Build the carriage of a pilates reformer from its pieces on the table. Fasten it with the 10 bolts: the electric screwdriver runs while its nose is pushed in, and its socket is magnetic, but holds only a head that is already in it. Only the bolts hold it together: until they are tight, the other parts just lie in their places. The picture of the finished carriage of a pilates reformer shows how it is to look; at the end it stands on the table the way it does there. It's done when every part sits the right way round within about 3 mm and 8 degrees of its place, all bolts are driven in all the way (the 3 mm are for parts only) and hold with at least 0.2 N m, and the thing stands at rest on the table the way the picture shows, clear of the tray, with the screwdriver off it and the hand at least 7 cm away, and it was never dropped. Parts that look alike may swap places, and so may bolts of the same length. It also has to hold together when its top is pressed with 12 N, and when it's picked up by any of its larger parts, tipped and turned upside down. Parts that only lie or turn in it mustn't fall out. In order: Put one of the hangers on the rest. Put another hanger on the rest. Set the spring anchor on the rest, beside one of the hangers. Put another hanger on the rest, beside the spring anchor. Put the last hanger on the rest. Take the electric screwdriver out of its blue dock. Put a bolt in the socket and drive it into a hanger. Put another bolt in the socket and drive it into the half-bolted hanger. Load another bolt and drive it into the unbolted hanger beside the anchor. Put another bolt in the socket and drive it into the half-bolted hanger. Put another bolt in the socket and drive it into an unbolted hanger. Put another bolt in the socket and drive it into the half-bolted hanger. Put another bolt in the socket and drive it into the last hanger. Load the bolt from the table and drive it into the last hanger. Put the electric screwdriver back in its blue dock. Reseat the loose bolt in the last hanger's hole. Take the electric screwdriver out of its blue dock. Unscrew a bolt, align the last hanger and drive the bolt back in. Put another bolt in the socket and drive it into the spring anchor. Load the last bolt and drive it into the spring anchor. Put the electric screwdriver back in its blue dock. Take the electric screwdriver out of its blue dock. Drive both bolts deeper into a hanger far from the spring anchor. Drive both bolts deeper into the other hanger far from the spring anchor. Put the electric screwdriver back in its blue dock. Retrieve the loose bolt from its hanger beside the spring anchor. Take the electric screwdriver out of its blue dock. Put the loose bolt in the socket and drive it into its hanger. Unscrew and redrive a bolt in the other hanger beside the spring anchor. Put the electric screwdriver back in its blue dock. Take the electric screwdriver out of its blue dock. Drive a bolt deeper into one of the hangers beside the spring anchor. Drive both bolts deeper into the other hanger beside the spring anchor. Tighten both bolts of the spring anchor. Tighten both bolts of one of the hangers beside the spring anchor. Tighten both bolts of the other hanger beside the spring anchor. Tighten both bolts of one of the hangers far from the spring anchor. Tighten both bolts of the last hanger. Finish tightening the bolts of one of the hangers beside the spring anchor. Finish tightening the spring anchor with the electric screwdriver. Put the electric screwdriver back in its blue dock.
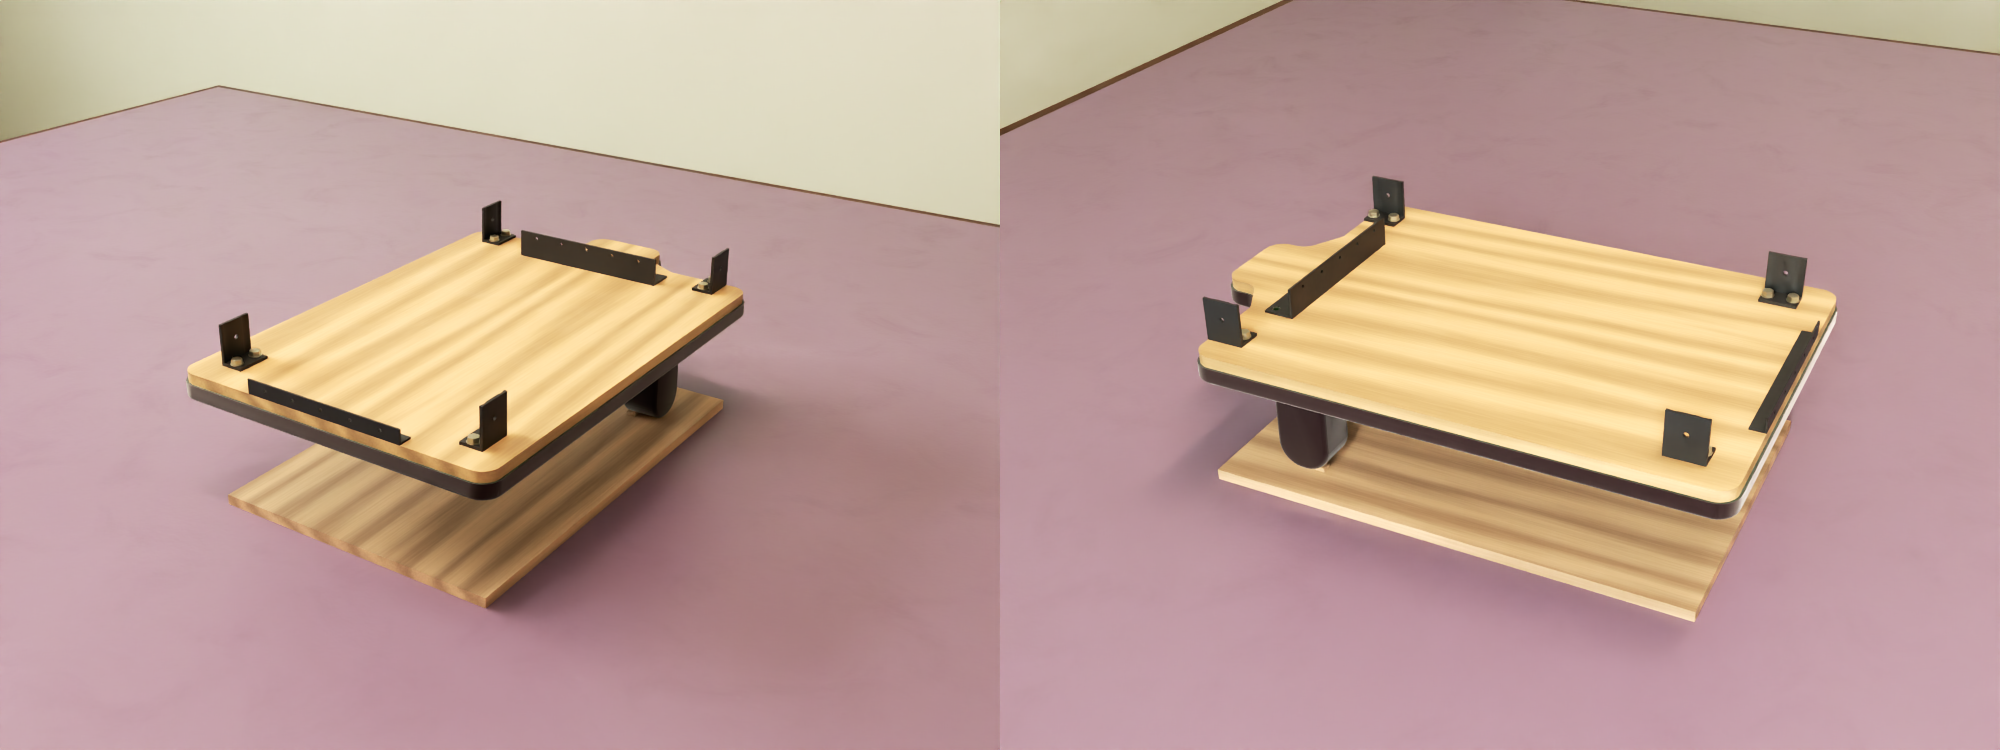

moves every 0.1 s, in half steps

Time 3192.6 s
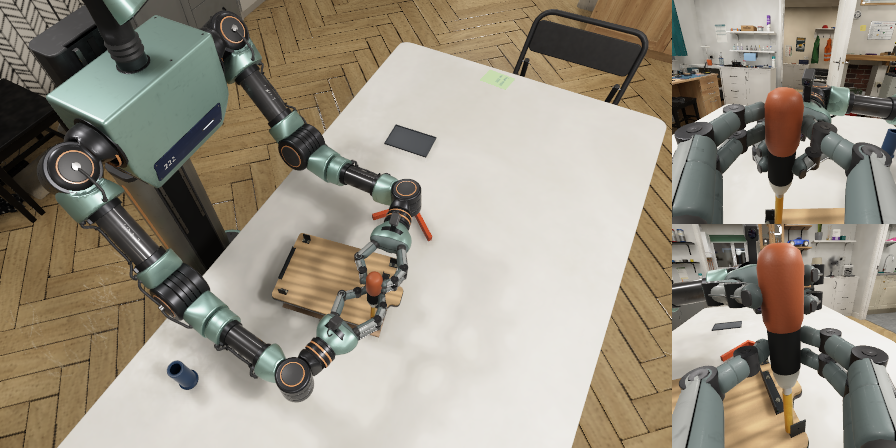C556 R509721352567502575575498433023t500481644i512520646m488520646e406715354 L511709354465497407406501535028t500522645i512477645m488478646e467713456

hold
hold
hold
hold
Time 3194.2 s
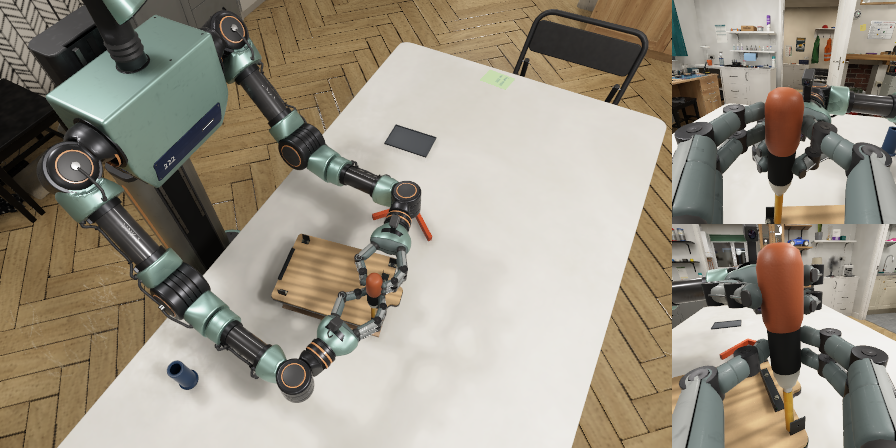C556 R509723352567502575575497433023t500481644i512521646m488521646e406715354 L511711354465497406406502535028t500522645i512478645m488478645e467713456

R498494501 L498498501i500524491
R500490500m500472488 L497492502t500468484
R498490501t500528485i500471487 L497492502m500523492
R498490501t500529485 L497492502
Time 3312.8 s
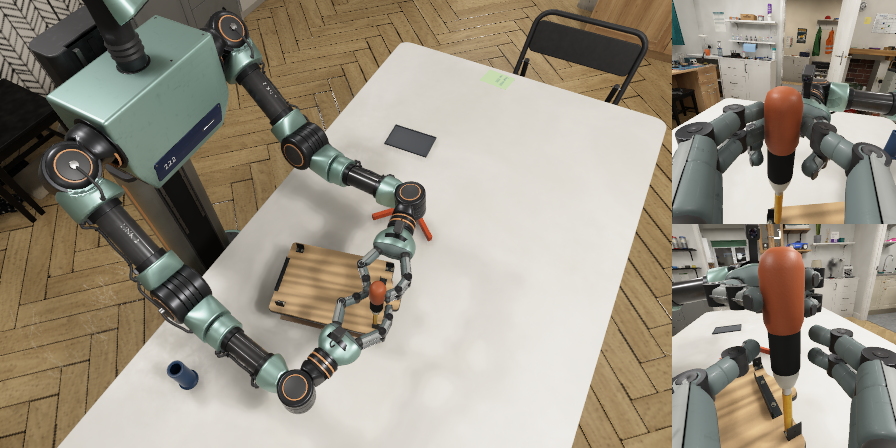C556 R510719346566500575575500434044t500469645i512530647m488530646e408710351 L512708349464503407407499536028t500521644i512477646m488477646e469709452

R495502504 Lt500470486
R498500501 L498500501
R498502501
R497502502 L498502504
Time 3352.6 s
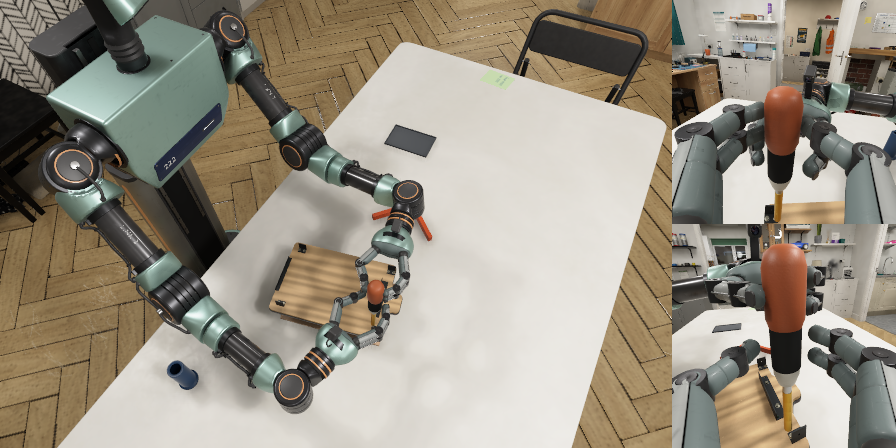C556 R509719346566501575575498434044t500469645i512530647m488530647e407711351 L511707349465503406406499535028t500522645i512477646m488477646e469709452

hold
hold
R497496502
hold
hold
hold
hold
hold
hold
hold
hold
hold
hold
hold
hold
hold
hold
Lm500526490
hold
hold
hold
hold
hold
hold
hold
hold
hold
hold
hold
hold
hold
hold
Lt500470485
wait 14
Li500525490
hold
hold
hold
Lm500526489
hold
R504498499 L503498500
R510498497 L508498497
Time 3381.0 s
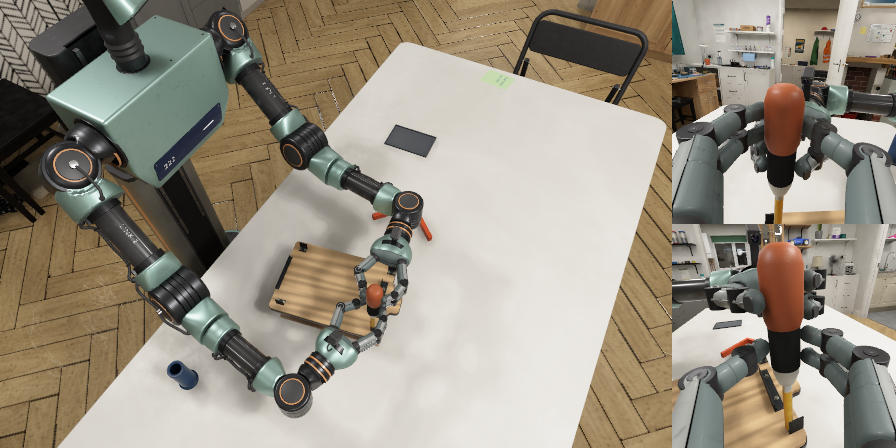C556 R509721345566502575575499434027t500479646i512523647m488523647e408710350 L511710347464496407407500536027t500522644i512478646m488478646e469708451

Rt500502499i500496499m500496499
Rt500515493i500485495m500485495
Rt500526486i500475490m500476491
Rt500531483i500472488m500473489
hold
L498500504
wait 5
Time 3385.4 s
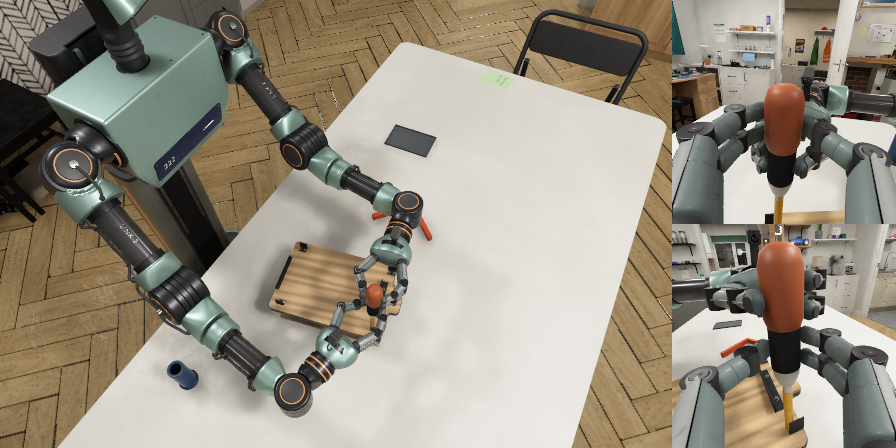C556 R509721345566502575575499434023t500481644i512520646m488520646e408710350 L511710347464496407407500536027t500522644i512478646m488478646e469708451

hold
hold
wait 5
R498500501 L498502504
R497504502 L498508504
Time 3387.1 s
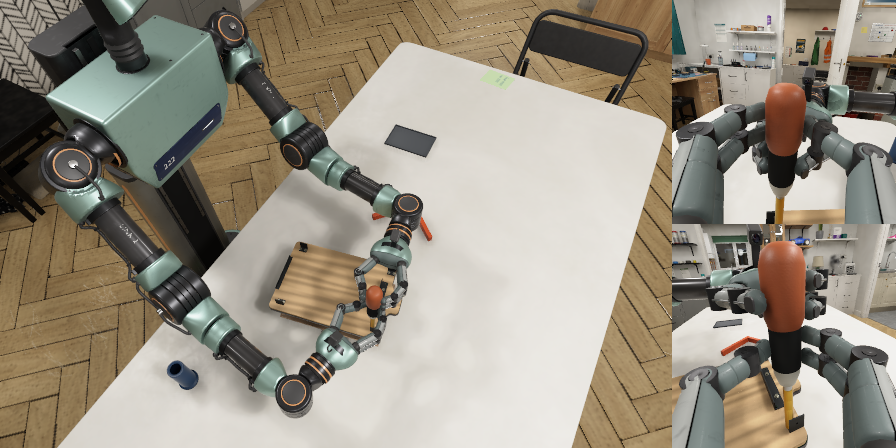C556 R509723345566502576576499434022t500482644i512521647m488521647e409709350 L511712346464496407407500536027t500523645i512479645m488479645e470707451

R498496501500502500500t500529485m500473488 L496500505
R501490502m500472488 L496494505i500525490m500524491
R500488500i500471487 L496492505t500468484
R498488501m500473488 L498492504
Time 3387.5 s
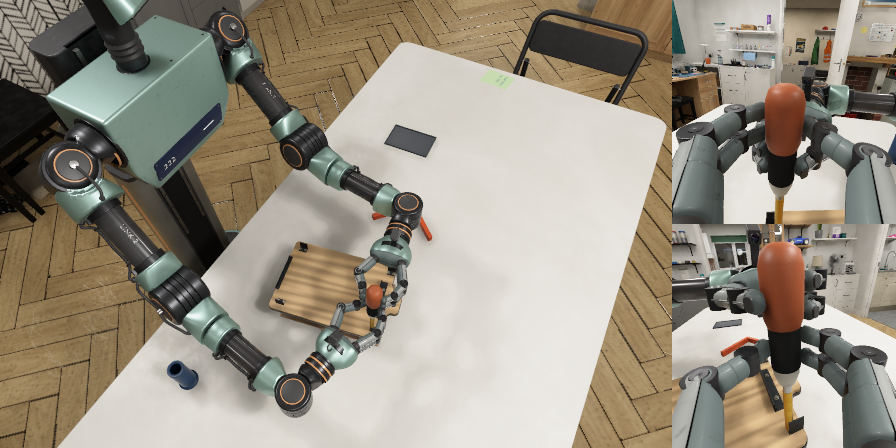C556 R509722345566502575575500434022t500481644i512520647m488520647e408710350 L511711347464496407407499536027t500522645i512478645m488478646e469708451

L497492502i500526489m500525490
R498490501
hold
hold
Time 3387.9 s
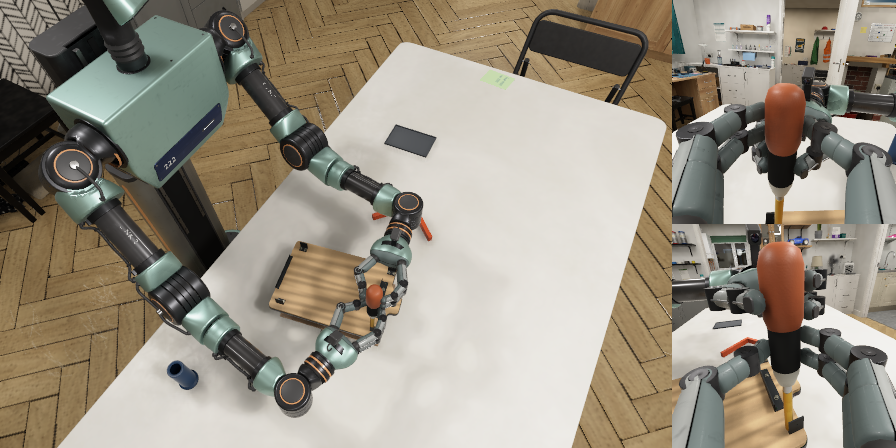C556 R509722345566502575575500434022t500481644i512520647m488520646e408710350 L511711346464496407407499536027t500522645i512478645m488478646e469708451

hold
hold
hold
hold
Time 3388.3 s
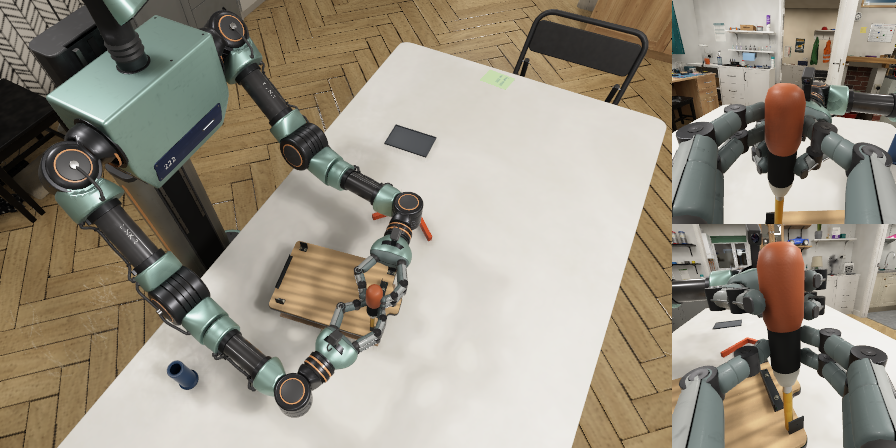C556 R509722345566502575575500434022t500481644i512520647m488520646e408710350 L511711346464496407407499536027t500522645i512478645m488478646e469708451

hold
R500494500500496500500t500516494i500485495m500486495 L498498504500496500500
R500494500500490500500t500501500i500499500m500499500 L496496505500490500500
R501492502500490500500t500499500i500501500m500501500 L496496505500488500500
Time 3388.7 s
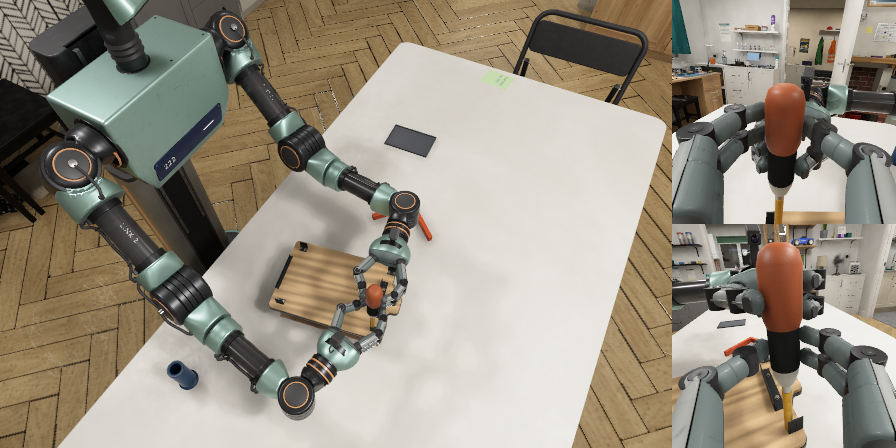C556 R509722345563502578578500437025t500479645i512521647m488521647e410707349 L511711347468497405405499532027t500522645i512478645m488478646e468710451

R500492503499494498500t500498500i500503500m500503500 L498494504
R498492504t500498499i500504500m500504500 Lt500469485
Rt500493500i500508500m500508500 L498494501
R496496505t500491500
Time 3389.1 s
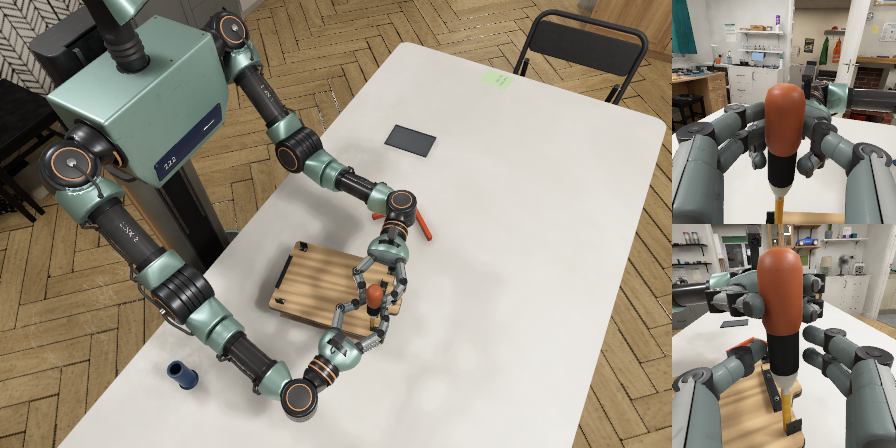C556 R509721345562502579579499438036t500474645i512526647m488527647e412705348 L511711346470497405405499530027t500522645i512478645m488478646e466712452

R496496505t500493501 L498492501
R495494504t500497501
R497494502 L497490502
R497494502 L496488505
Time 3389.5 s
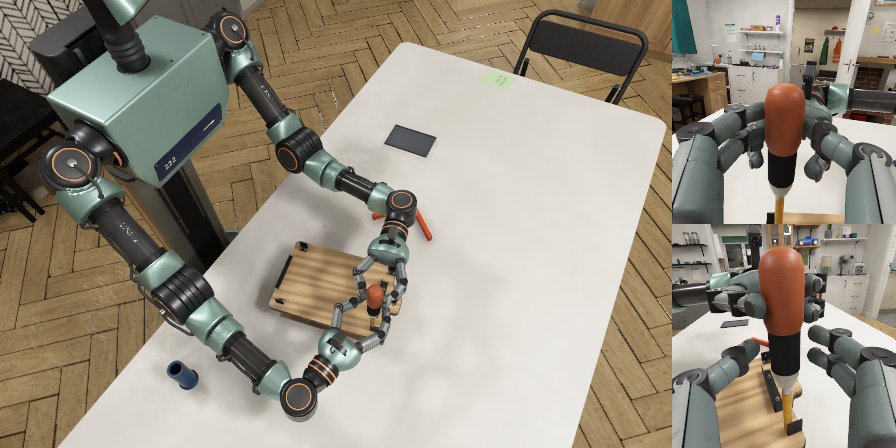C556 R509721344562502579579499438044t500469646i512530647m488530647e412705348 L511710346470497405405499530027t500522645i512478645m488478646e466712452

R498492504 L496488505
R498492504500502500500 L498494504500502500500
R498492504500504500500 L500492503500506500500
R495492504500508500500 L500490503500508500500
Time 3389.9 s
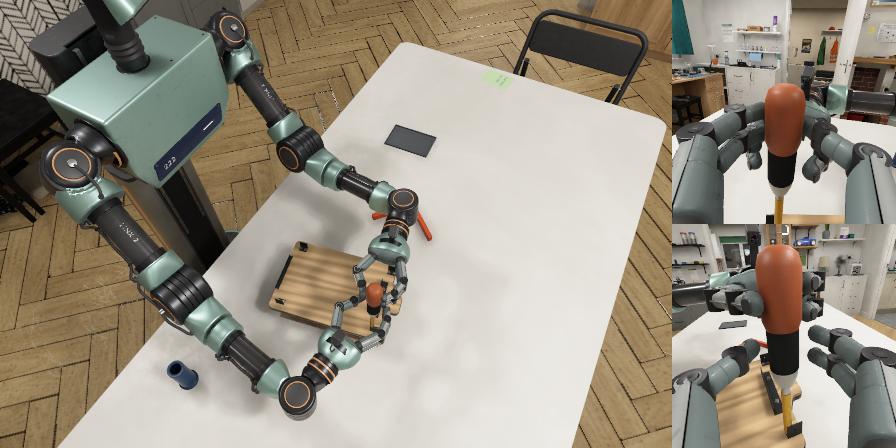C556 R509719345563502578578499437044t500469646i512530647m488530647e411706348 L511709347467497406406499533027t500522645i512478645m488478646e467711451

R495490504500508500500 L500490503500508500500
R495492504500508500500 L498490504499506498500
hold
hold
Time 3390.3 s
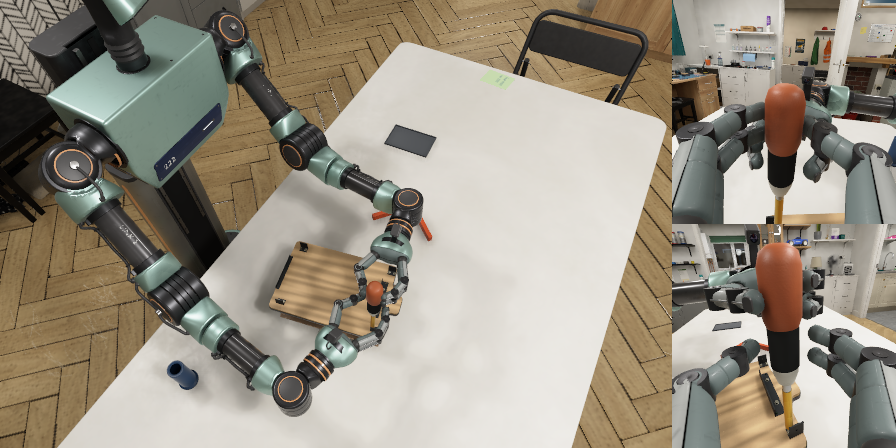C556 R509719345566502575575499434044t500469646i512530647m488530647e407711350 L511708347464496407407500536027t500522645i512478645m488478646e469708451

R498496504
hold
hold
hold
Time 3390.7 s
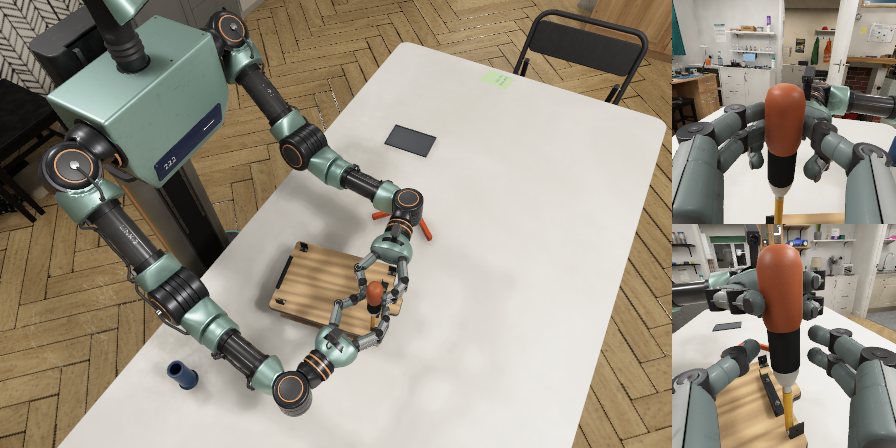C556 R509719345566502575575499434044t500469646i512530647m488530647e407711350 L511708347464497407407500536027t500522645i512478645m488478646e469708451

hold
hold
hold
hold
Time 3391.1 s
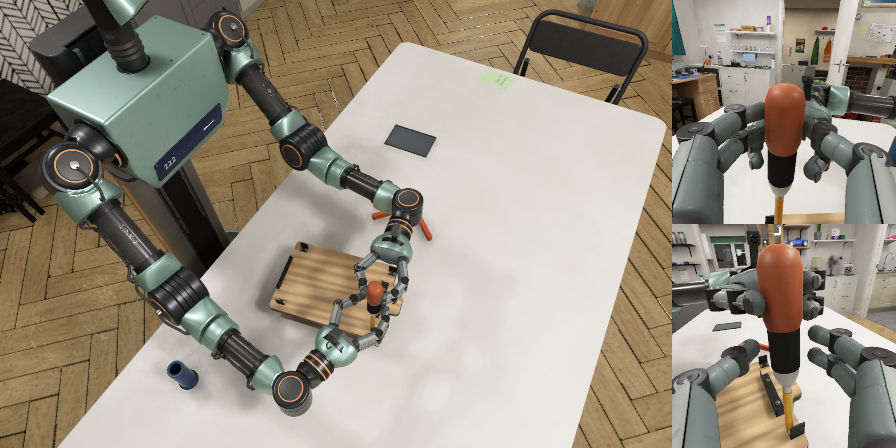C556 R509719345566502575575499434044t500469646i512530647m488530647e407711350 L511708347464497407407500536027t500522645i512478645m488478646e469708451

hold
hold
hold
hold
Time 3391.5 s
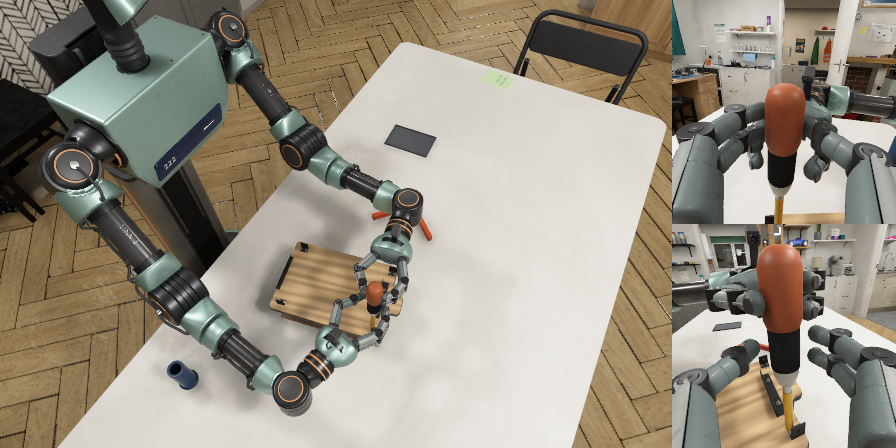C556 R509719345566502575575499434044t500469646i512530647m488530647e407711350 L511708347464497407407500536027t500522645i512478645m488478646e469708451

hold
hold
hold
hold
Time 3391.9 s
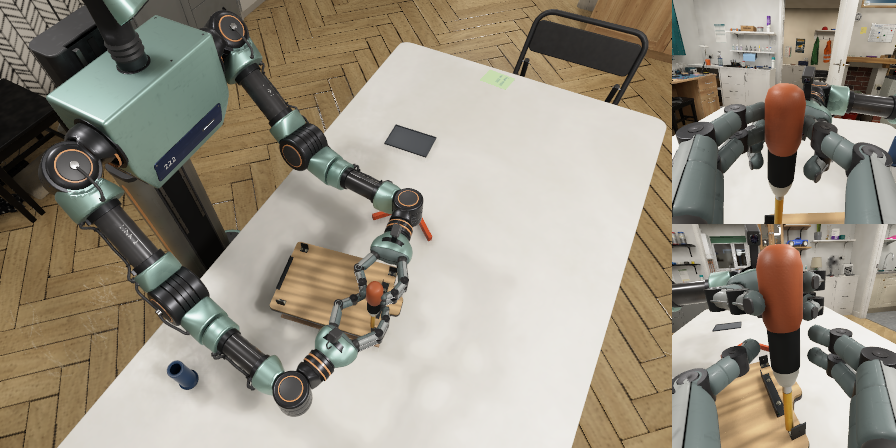C556 R509719345566502575575499434044t500469646i512530647m488530647e407711350 L511708347464497407407500536027t500522645i512478645m488478646e469708451

hold
hold
hold
hold
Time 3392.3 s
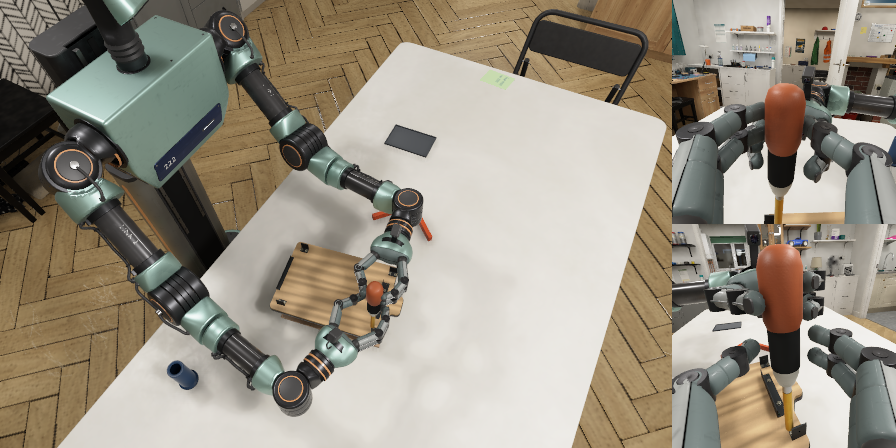C556 R509719345566502575575499434044t500469646i512530647m488530647e407711350 L511708347464497407407500536027t500522645i512478645m488478646e469708451

hold
hold
Lt500468484
hold
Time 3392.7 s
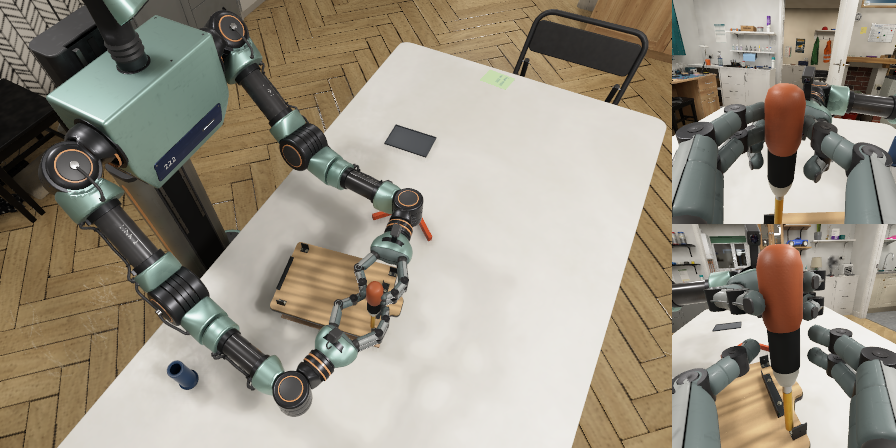C556 R509719345566502575575499434044t500469646i512530647m488530647e407711350 L511708347464497407407500536027t500522645i512478645m488478646e469708451

hold
hold
hold
hold
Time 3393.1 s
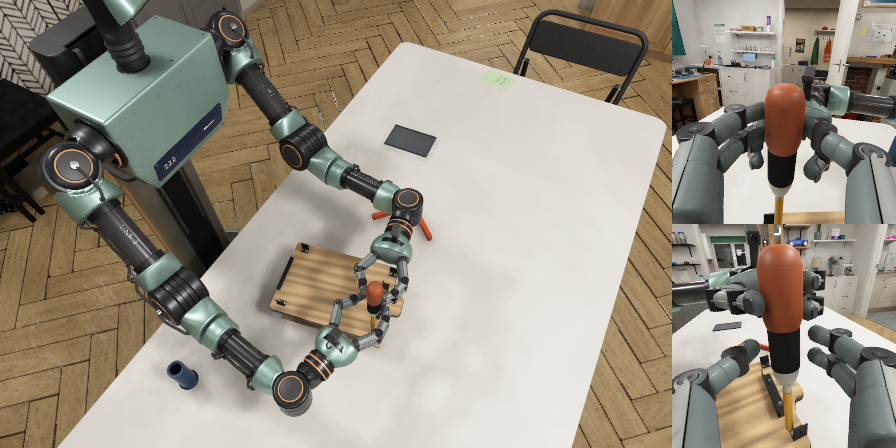C556 R509719345566502575575499434044t500469646i512530647m488530647e407711350 L511708347464497407407500536027t500522645i512478645m488478646e469708451

hold
hold
hold
hold
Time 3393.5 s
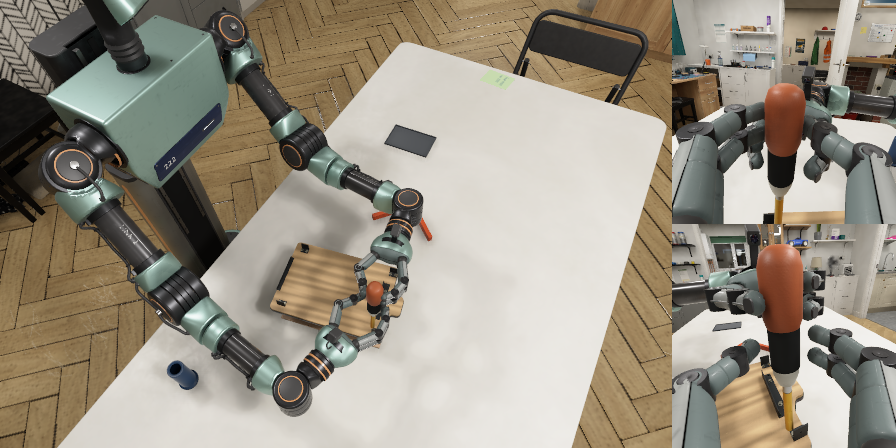C556 R509719345566502575575499434044t500469646i512530647m488530647e407711350 L511708347464497407407500536027t500522645i512478645m488478646e469708451

hold
hold
hold
hold
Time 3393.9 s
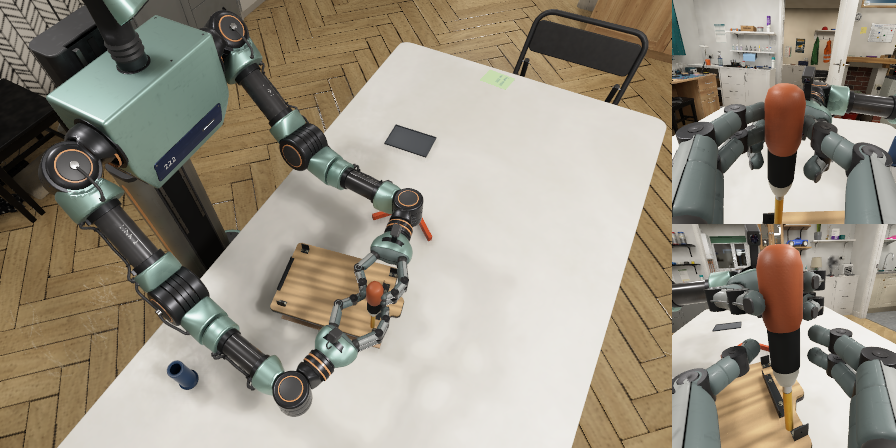C556 R509719345566502575575499434044t500469646i512530647m488530647e407711350 L511708347464497407407500536027t500522645i512478645m488478646e469708451

hold
hold
Li500526490
hold
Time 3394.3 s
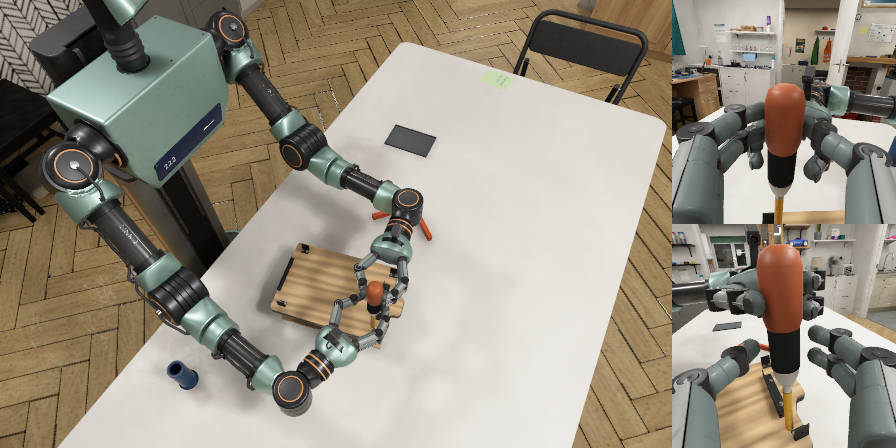C556 R509719345566502575575499434044t500469646i512530647m488530647e407711350 L511708347464497407407500536027t500522645i512478646m488478646e469708451

hold
hold
hold
hold
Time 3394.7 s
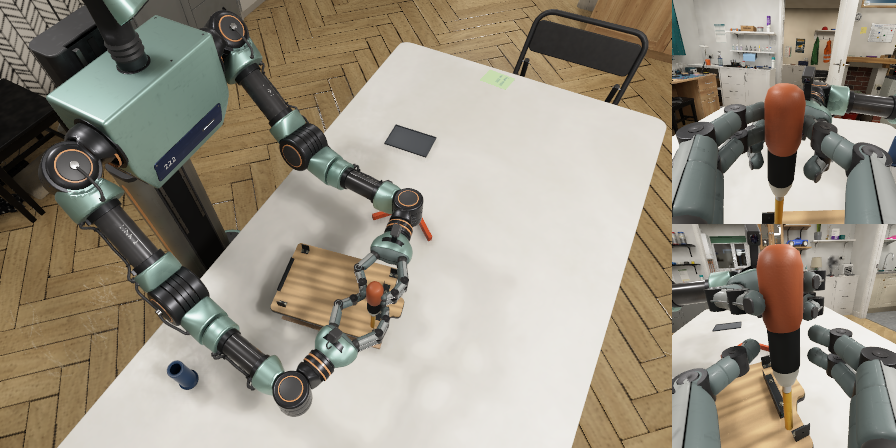C556 R509719345566502575575499434044t500469646i512530647m488530647e407711350 L511708347464497407407500536027t500522645i512478646m488478646e469708451

hold
hold
hold
hold
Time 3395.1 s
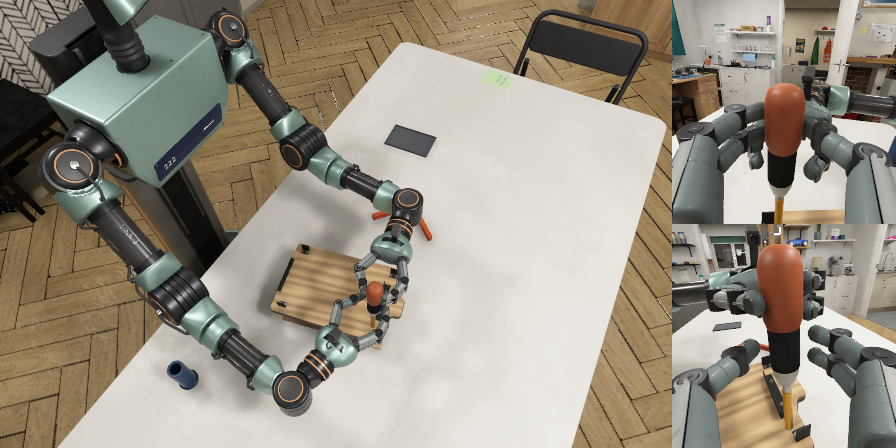C556 R509719345566502575575499434044t500469646i512530647m488530647e407711350 L511708347464497407407500536027t500522645i512478646m488478646e469708451

hold
hold
hold
hold
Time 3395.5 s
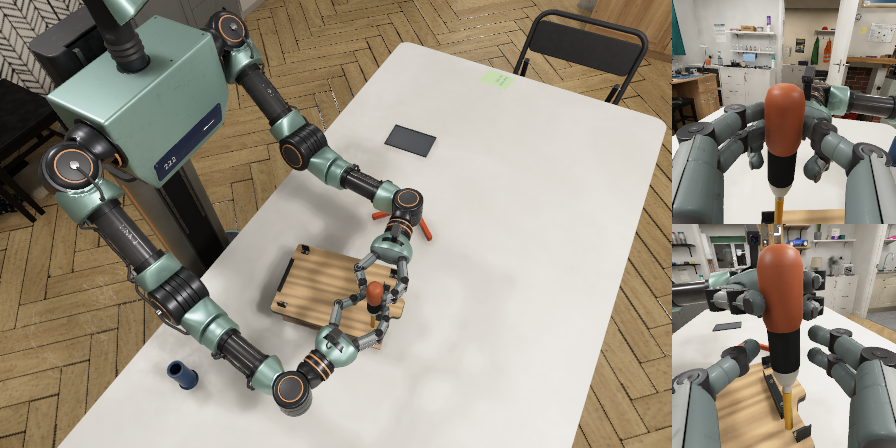C556 R509719345566502575575499434044t500469646i512530647m488530647e407711350 L511708347464497407407500536027t500522645i512478646m488478646e469708451

hold
hold
hold
hold
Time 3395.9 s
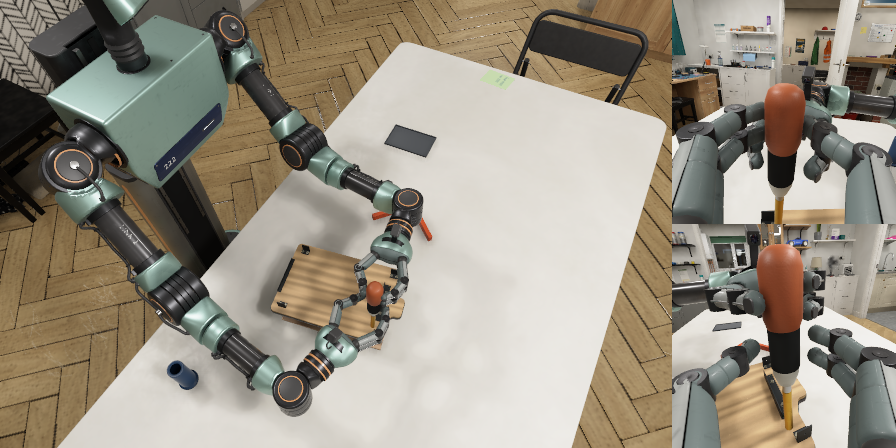C556 R509719345566502575575499434044t500469646i512530647m488530647e407711350 L511708347464497407407500536027t500522645i512478646m488478646e469708451

hold
hold
hold
hold
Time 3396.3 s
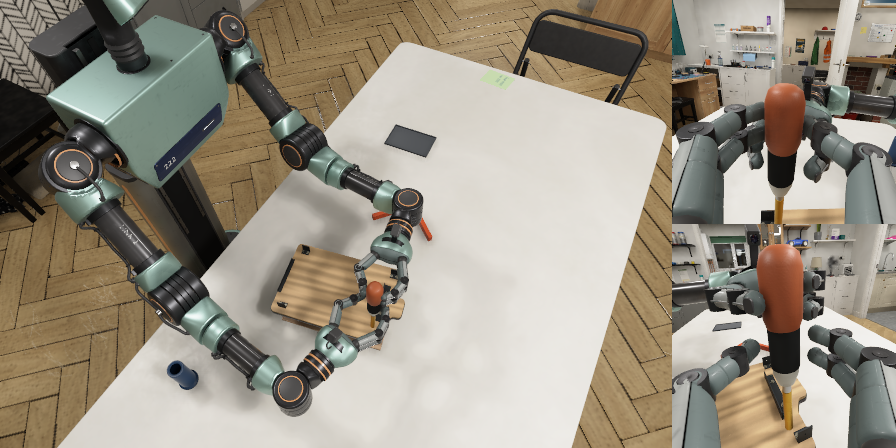C556 R509719345566502575575499434044t500469646i512530647m488530647e407711350 L511708347464497407407500536027t500522645i512478646m488478646e469708451

hold
hold
hold
hold
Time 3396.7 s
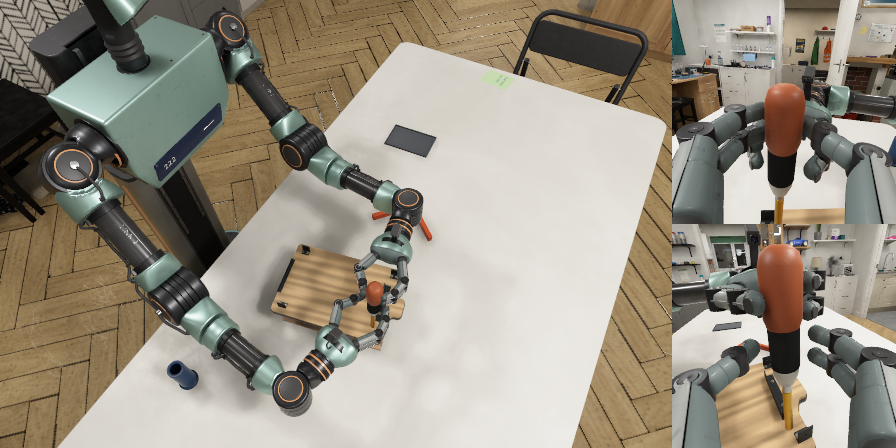C556 R509719345566502575575499434044t500469646i512530647m488530647e407711350 L511708347464497407407500536027t500522645i512478646m488478646e469708451

hold
hold
hold
hold
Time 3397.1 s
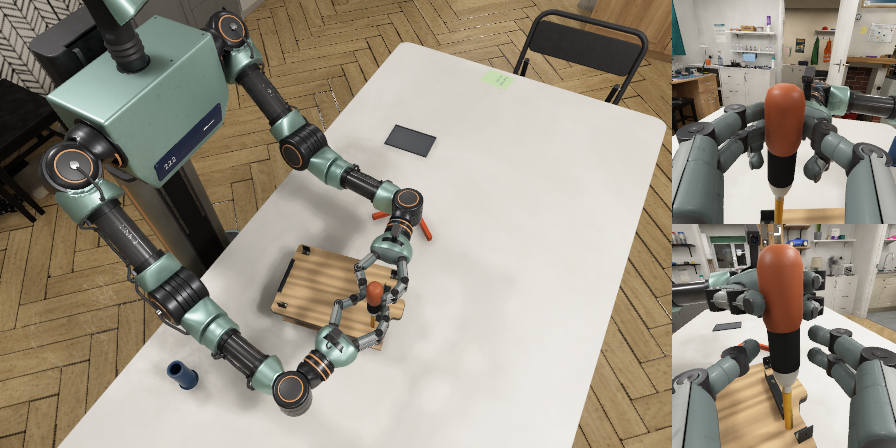C556 R509719345566502575575499434044t500469646i512530647m488530647e407711350 L511708347464497407407500536027t500522645i512478646m488478646e469708451

Lm500525491
hold
hold
Lm500525490
